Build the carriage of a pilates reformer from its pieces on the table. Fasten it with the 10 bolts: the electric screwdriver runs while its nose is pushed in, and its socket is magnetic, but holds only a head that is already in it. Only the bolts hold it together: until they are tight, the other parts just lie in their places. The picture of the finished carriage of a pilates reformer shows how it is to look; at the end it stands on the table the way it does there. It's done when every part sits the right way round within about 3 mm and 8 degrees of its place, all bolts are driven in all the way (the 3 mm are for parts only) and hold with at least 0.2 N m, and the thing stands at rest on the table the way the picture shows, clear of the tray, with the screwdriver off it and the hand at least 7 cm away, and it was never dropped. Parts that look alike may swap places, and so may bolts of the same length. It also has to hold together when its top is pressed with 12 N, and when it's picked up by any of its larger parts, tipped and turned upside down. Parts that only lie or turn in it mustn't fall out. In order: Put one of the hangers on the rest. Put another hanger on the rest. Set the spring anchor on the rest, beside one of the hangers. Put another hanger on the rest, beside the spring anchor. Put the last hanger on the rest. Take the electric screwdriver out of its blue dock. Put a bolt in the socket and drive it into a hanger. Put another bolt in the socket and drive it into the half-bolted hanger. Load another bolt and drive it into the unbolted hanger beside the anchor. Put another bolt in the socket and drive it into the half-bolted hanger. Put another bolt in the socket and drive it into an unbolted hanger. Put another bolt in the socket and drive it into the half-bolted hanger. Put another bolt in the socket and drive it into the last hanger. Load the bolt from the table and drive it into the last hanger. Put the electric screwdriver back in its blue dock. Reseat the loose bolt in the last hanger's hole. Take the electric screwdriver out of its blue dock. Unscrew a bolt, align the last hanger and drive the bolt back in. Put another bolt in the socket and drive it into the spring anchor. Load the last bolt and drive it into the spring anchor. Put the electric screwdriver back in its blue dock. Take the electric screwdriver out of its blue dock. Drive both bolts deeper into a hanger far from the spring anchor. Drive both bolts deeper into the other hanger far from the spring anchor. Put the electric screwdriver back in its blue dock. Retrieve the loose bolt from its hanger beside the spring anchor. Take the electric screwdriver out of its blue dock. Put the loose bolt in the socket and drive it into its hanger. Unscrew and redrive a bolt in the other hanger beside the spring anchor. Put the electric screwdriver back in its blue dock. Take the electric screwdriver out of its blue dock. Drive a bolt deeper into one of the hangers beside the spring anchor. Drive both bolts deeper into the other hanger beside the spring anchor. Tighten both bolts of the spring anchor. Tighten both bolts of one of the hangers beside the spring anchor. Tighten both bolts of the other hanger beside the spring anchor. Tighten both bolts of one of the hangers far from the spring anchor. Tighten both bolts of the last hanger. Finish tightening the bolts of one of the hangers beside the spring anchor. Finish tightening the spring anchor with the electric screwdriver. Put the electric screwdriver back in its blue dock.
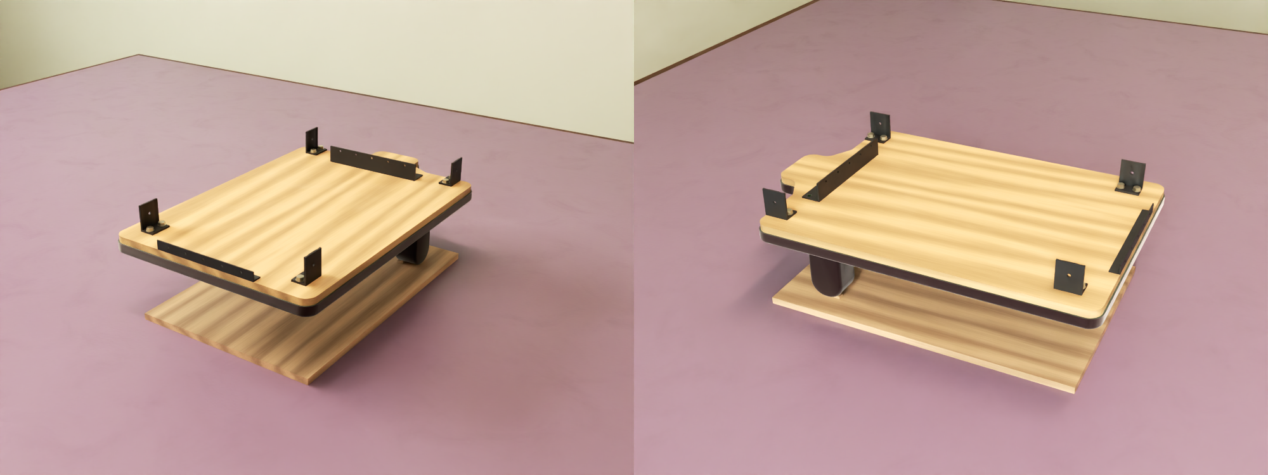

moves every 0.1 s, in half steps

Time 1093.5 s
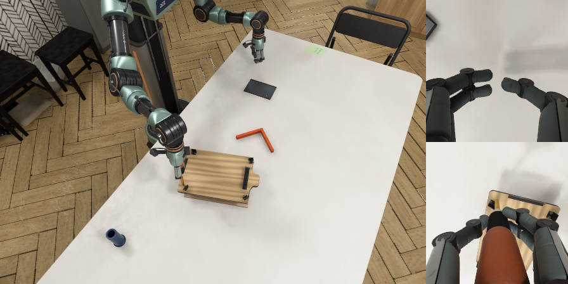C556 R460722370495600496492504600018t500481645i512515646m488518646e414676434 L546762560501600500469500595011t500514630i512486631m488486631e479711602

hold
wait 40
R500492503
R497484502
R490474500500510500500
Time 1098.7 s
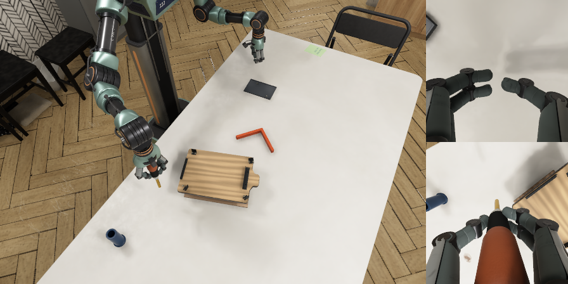C556 R437713363498600501582501558018t500481645i512515646m488518646e396666429 L546762560501600500469500595011t500514630i512486631m488486631e479711602

R426488480499612496500
R433484480500604497500
R444482482500592497500
R458484486500572497500
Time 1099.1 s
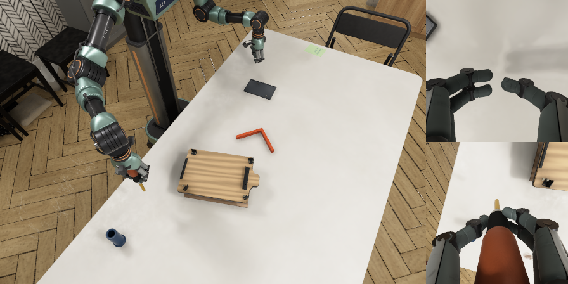C556 R424711359501600502599499489018t500481645i512515646m488518646e387659428 L546762560501600500469500595011t500514630i512486631m488486631e479711602

R470488493499552498500
R483490497499528498500
R491492502500512500500
hold
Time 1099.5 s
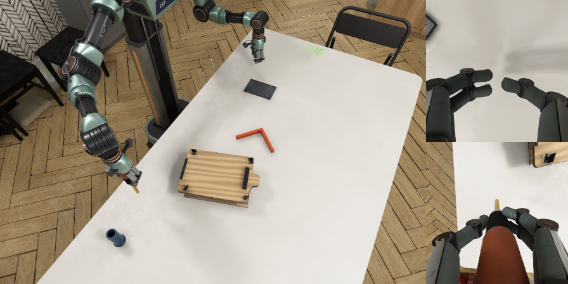C556 R420710357503600501593498464018t500481645i512515646m488518646e384656428 L546762560501600500469500595011t500514630i512486631m488486631e479711602

hold
hold
hold
B500498500
B500488500
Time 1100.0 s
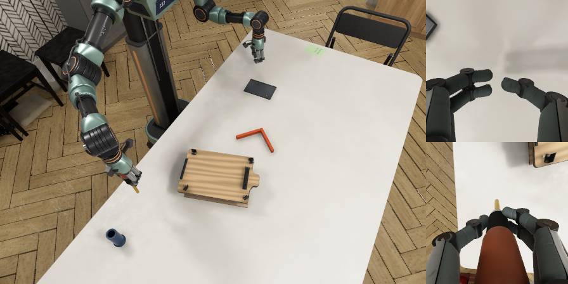C556 R420710357502600501593498464018t500481645i512515646m488518646e384656428 L546762560501600500469500595011t500514630i512486631m488486631e479711602

B500473500
B499457500
B499447500
B499440499
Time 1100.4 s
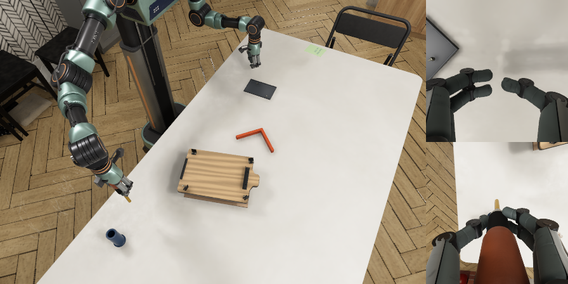C556 R412710345502600501593498464018t500481645i512515646m488518646e376656416 L539762548501600500469501595011t500514630i512486631m488486631e471711589

B500440499
B499447500
B499459500
B499475500
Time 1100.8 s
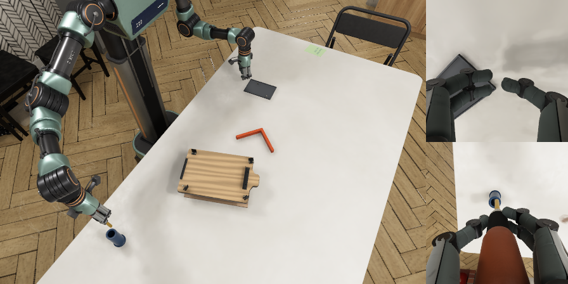C556 R400711324503600502593498464018t500481645i512515646m488518646e365656397 L526761528501600500469500595011t500514630i512486631m488486631e459711571

hold
hold
hold
hold
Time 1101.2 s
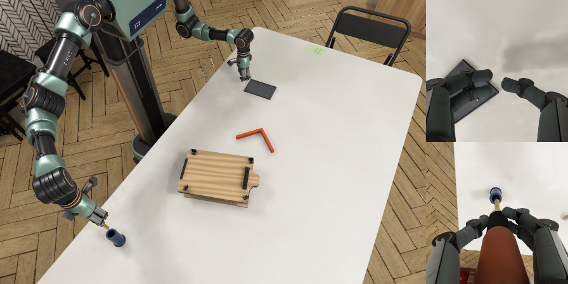C556 R399709324502600501593498464018t500481645i512515646m488518646e363656395 L526762528501600500469500595011t500514630i512486631m488486631e458711569

hold
hold
hold
hold
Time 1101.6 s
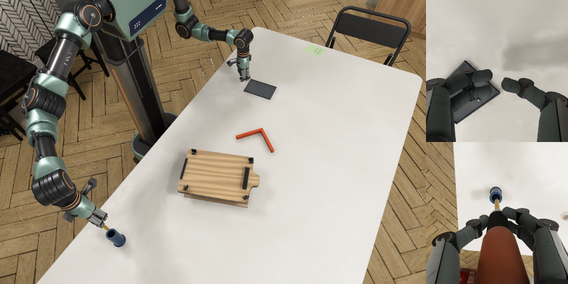C556 R399711323503600502593498464018t500481645i512515646m488518646e363656395 L525762526501600500469500595011t500514630i512486631m488486631e458711568

hold
hold
hold
hold
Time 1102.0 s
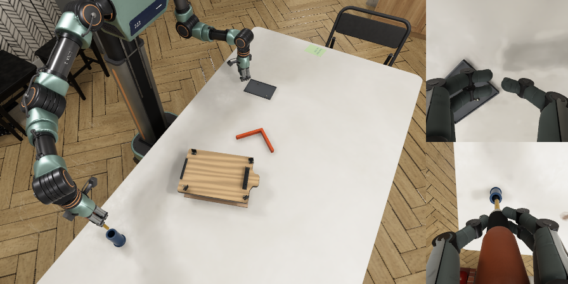C556 R399710324502600501593498464018t500481645i512515646m488518646e363656395 L526762527501600500469500595011t500514630i512486631m488486631e458711568

R497498502
R497502502
R495510504
R494516502499500498500
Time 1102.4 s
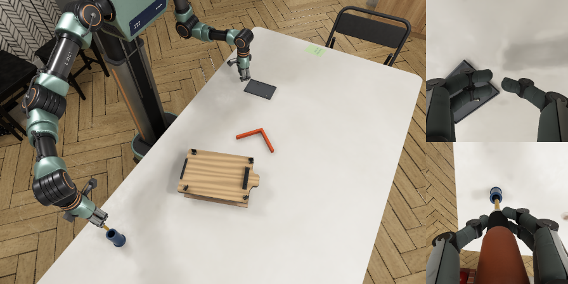C556 R398712323502600501593498464018t500481645i512515646m488518646e364657395 L526762527501600500469500595011t500514630i512486631m488486631e458711568

R491518502
R493514500
R496508501499502498500
hold
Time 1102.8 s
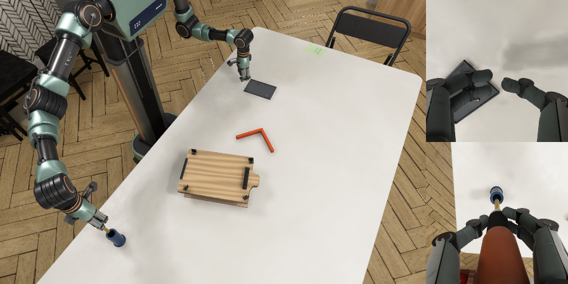C556 R397716323503600501593497464018t500481645i512515646m488518646e364658395 L526762527501600500469500595011t500514630i512486631m488486631e458711568

hold
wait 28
R498496504
R498500504
R498506504498498501500
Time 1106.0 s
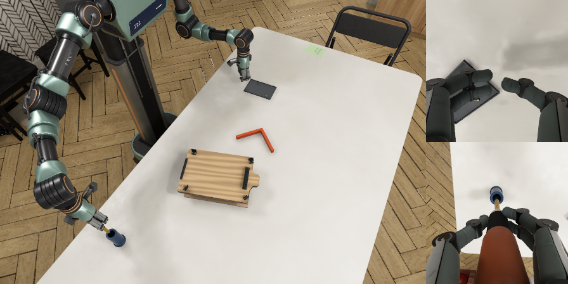C556 R397716323504600501593497463018t500481645i512515646m488518646e363658396 L526762527501600500469500595011t500514630i512486631m488486631e458711568

R501516504
R501526504
R499536506
R499544506498500501500
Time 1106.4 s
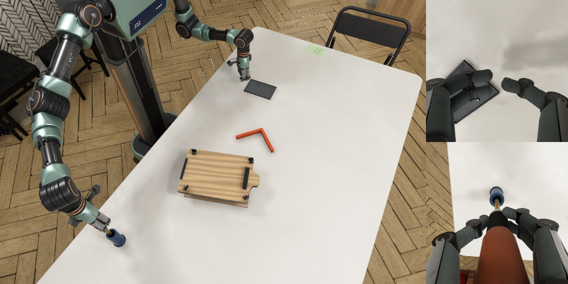C556 R397722323503600501593497464018t500481645i512515646m488518646e365661396 L526762527501600500469500595011t500514630i512486631m488486631e458711568

R499552506
R501554504
R501552504
R501544504
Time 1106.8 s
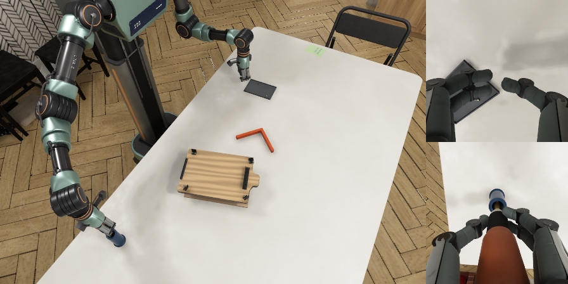C556 R397734323503600500593498464018t500481645i512515646m488518646e369666398 L526762527501600500469500595011t500514630i512486631m488486631e458711568

R500534503
R500522503
R500512503
R500506503
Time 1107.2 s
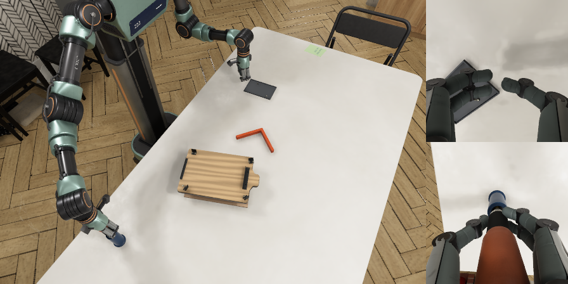C556 R397741323503600500593498464018t500481645i512515646m488518646e372669398 L526762527501600500469500595011t500514630i512486631m488486631e458711568

hold
hold
hold
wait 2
R498498504
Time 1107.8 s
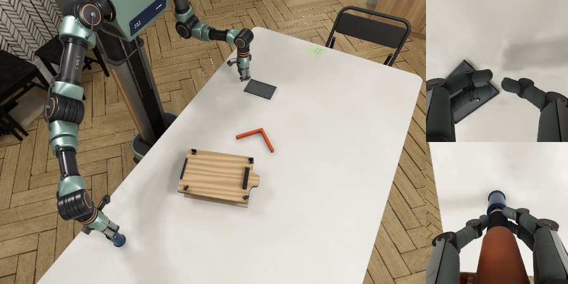C556 R398741323503600500593498464018t500481645i512515646m488518646e372669398 L526762527501600500469500595011t500514630i512486631m488486631e458711568

R498502504
R499506506
R501504504
R500504503
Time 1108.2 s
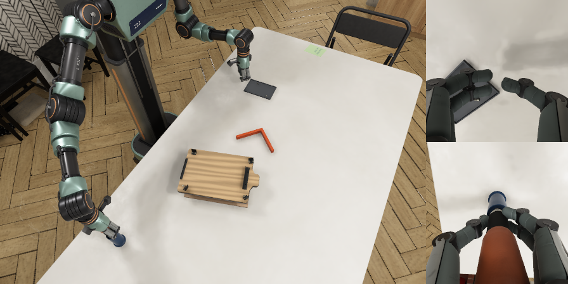C556 R397743323503600500593498464018t500481645i512515646m488518646e373669398 L526762527501600500469500595011t500514630i512486631m488486631e458711568

R500502503
R500502503
R499502506
R498494504
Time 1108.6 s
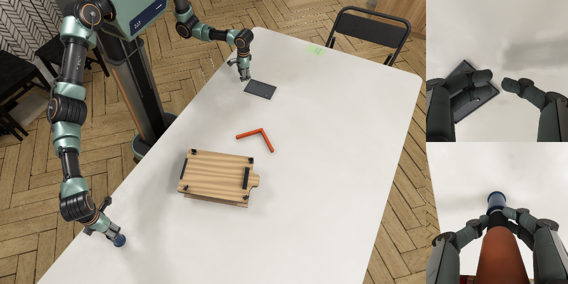C556 R398744323503600500593498464018t500482645i512515646m488518646e374670398 L526762527501600500469500595011t500514630i512486631m488486631e458711568

R498492504
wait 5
Rt500521491i500485494m500481492
Rt500505499i500496499m500495499
Rt500499500i500501500m500501500
R498496504t500498500i500502500m500502500
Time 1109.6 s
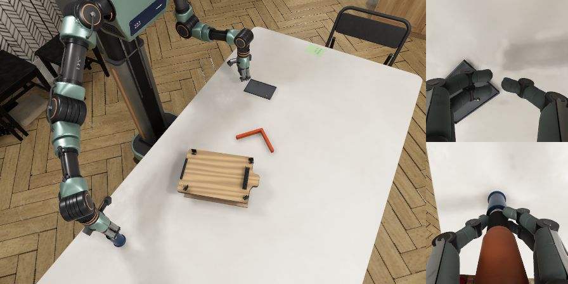C556 R397744323503600500593498464021t500480645i512517646m488520647e374670398 L526762527501600500469500595011t500514630i512486631m488486631e458711568

Rt500497499i500503499m500503499
Rt500495500i500507500m500504500
Rt500486500i500517500m500514500
Rt500483500i500521500m500518500
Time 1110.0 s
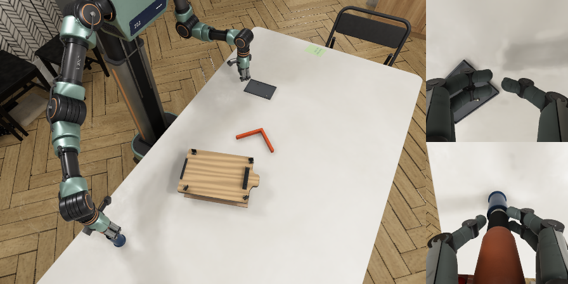C556 R397744323503600500593498464034t500474645i512524646m488525646e374670398 L526762527501600500469500595011t500514630i512486631m488486631e458711568

Rt500486500i500515500m500514500
hold
Rm500502500
hold
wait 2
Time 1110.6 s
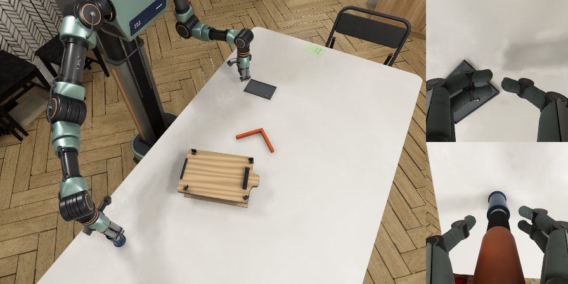C556 R397744323503600500593498464062t500460645i512539646m488539646e374670398 L526762527501600500469500595011t500514630i512486631m488486631e458711568

R501494504
R501488504
R500478503
R498462504
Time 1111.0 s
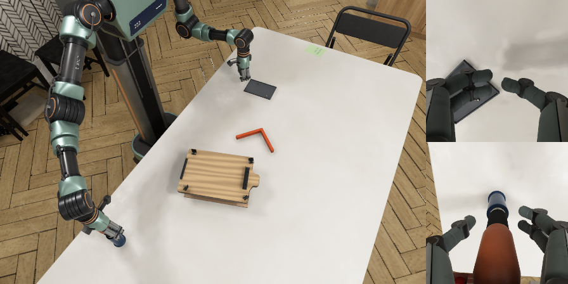C556 R398741323503600500593498464062t500460645i512539646m488539646e373669398 L526762527501600500469500595011t500514630i512486631m488486631e458711568

R498448504
R498436504
R499428506
R500424503
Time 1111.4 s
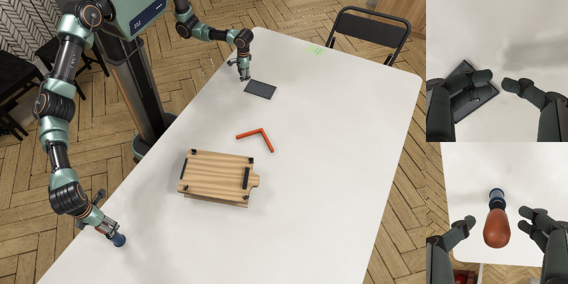C556 R398728323502600500593498464062t500460645i512539646m488539646e367665397 L526762527501600500469500595011t500514630i512486631m488486631e458711568

R500426503
R500434503
R498446501
R498462501
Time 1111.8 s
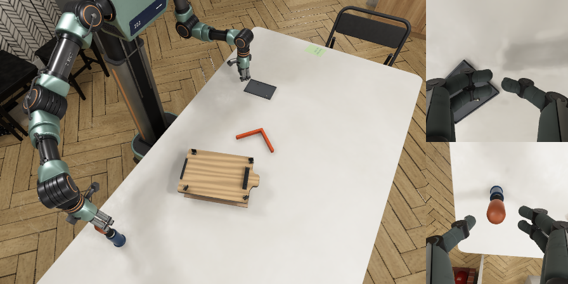C556 R397716323502600500593498464062t500460645i512539646m488539646e363659396 L526762527501600500469500595011t500514630i512486631m488486631e458711568

R500476503
R500488503
hold
hold
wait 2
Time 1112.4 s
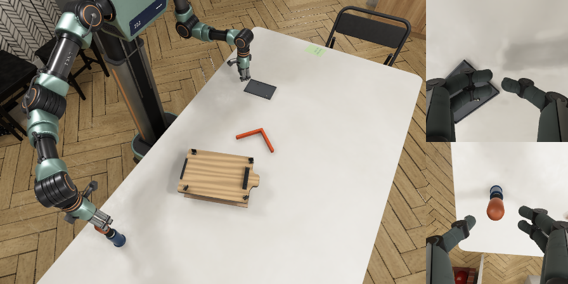C556 R398715323503600500593498464062t500460645i512539646m488539646e363657395 L526762527501600500469500595011t500514630i512486631m488486631e458711568

hold
hold
hold
R498496504
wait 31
R501496504500502500500t500504500i500496500m500496500
R506488508500508500500t500512500i500488500m500488500
R513480515500516500500t500512500m500488500
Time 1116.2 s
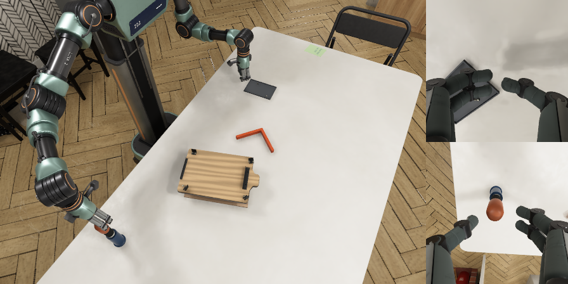C556 R398713323502600500592498460049t500467645i512533646m488532647e363657395 L526762527501600500469500595011t500514630i512486631m488486631e458711568

R525472524501532502500t500512500i500488500m500488500
R538470531504550502500t500512500i500488500m500488500
R554484540505568504500t500512500i500488500m500488500
R563506545504578505500t500503499i500497499m500497499
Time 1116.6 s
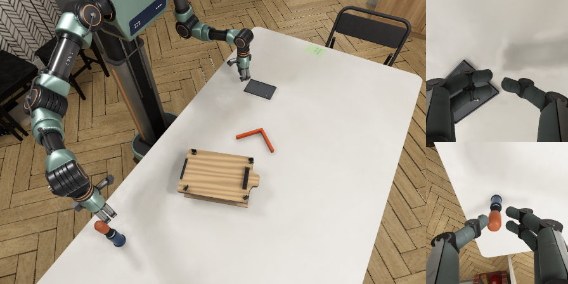C556 R407710330501600502570501429021t500481645i512519647m488519647e364658395 L526762527501600500469500595011t500514630i512486631m488486631e458711568

R568532549502586506500t500514495i500489497m500489497
R571550552502590506500t500524489i500481493m500481493
R575558554499592506500t500530484i500476490m500476490
R576558556498594504500t500519490i500483493m500482493
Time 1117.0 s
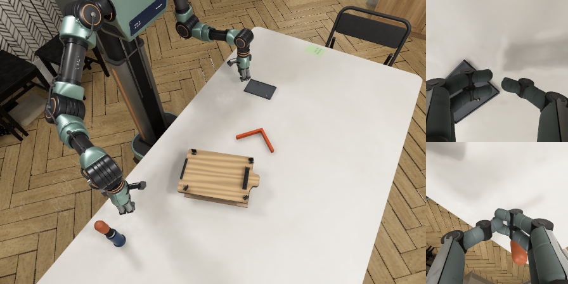C556 R423720340497600503514503401000t500501636i512504641m488504641e373669398 L526762527501600500469500595011t500514630i512486631m488486631e458711568

R577552557497594502500t500484508i500510505m500510505
R578546562497594502500t500483509
R578538565495594504500
R576534566496594501500
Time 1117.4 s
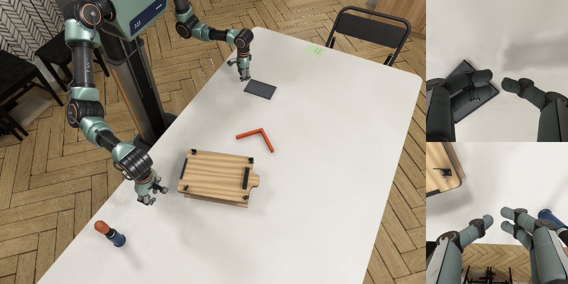C556 R439730352497600502450500413012t500485645i512514646m488514646e383681405 L526762527501600500469500595011t500514630i512486631m488486631e458711568

R578532569494598499500
R577528570494598499500
R570522568496590498500
R557518557498576497500
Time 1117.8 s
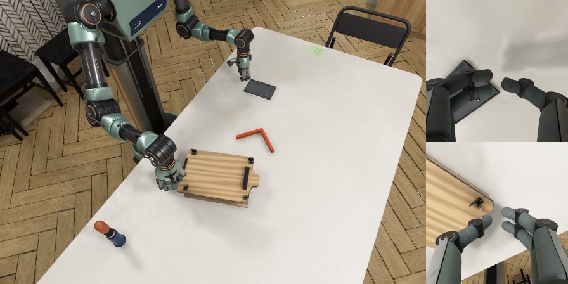C556 R454736365498600500408498461013t500484645i512515646m488514647e393690413 L526762527501600500469500595011t500514630i512486631m488486631e458711568

R541520542498556497500
R527520527499540498500
R512514513500520500500
R505508506
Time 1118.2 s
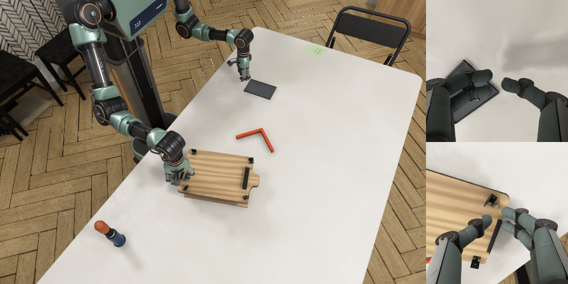C556 R459740370499600500401499485013t500484645i512515646m488514647e397693418 L526762527501600500469500595011t500514630i512486631m488486631e458711568

R500504503
R498502501499500498500
hold
hold
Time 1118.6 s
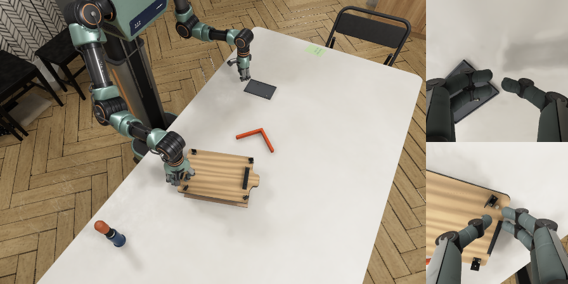C556 R459740370499600499401499485013t500484645i512515646m488514647e397694418 L526762527501600500469500595011t500514630i512486631m488486631e458711568

hold
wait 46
R498502504500500503500
R500508503499502506500
R501516502499502506500
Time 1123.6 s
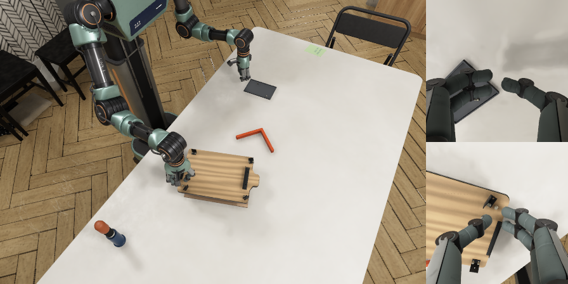C556 R459742370497600499401497486013t500484645i512515646m488514647e398694419 L526762527501600500469500595011t500514630i512486631m488486631e458711568

R501520502498502507500
R500518503498502507500
R500514503
R498512501500500503500
